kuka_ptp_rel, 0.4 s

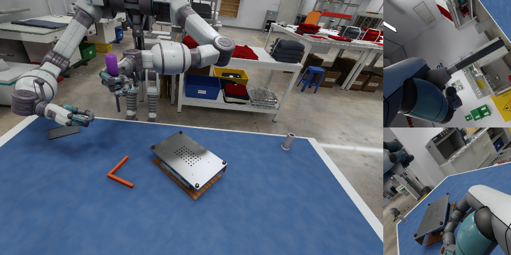R joints 44 25 -35 72 109 -69 -3, 675 -9 976, -56 74 -37, 79 61 0, 0, tips 25 49 133, 28 64 135, 9 55 83. L joints 70 46 -82 116 -25 -69 8, 761 174 1172, 80 60 -1, -60 79 -9, 0, tips 48 -74 129, 29 -47 85, 8 -47 83. Torso joints 567. Base. Camera 1327 406 1461, -80 2 -60, -5 99 10

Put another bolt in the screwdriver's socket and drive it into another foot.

R: PTP_REL {A1 -4.03, A2 -7.11, A3 4.32, A4 -3.13, A5 5.23, A6 7.48, A7 2.46}
L: PTP_REL {A1 -0.53, A2 -4.83, A3 -1.30, A4 -1.60, A5 -1.56, A6 -3.29, A7 -0.44}
